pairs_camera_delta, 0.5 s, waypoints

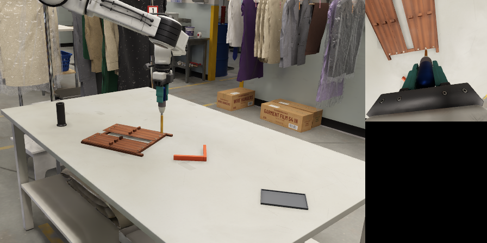R -89 -101 1724, -3 95 31, 42 -27 87, 34. Base. Camera 644, 3 -95 -32

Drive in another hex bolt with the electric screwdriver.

position x=+1 y=+1 z=+1 rotation rx=-0.1 ry=+0.0 rz=+0.2 grip=-34 | base forward=+0 left=+0 turn_left=+0.0
